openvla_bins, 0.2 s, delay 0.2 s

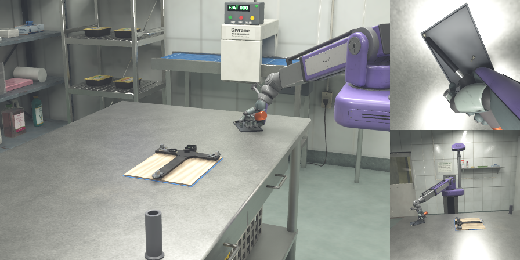R 190 -23 2255, -83 41 -38, 25 88 42, 0, tips 36 65 101, 19 31 73, 5 29 74, -8 26 70, -21 27 70. Base. Camera 652, -1 -96 -28

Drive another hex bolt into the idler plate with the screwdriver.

128 127 126 128 128 128 0 128 128 128 128 129 128 128 128 128 129 128 127 128 128 128 128 128 128
